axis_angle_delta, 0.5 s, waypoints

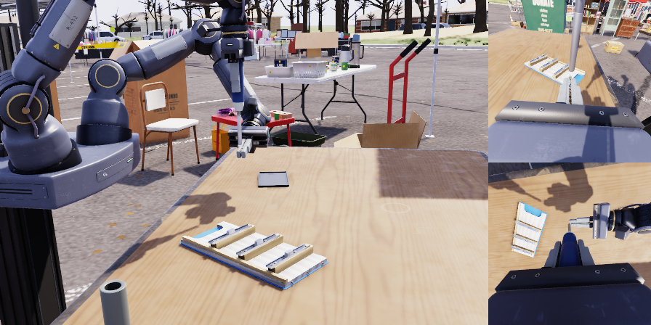R 492 82 1093, 2 -1 -100, 3 100 -1, 30. L 492 92 915, -1 -97 -25, -100 1 0, 2. Base. Camera 775 -1106 1231, -22 94 -27, 98 22 -4

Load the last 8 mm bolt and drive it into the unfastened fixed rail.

right position: 0.0 -0.2 -1.2; rotation: 0.02 -0.02 -1.00 34.0; gripper: 0.0
left position: 0.0 0.0 0.0; gripper: 0.3
base: 0.0 0.0 0.0
